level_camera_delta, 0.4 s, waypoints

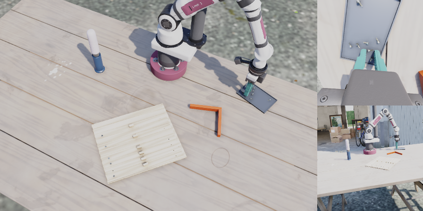R 386 1068 787, 0 100 0, -59 0 -80, 17. Camera 1091, 0 83 56, 100 0 0

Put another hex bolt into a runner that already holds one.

R502509499
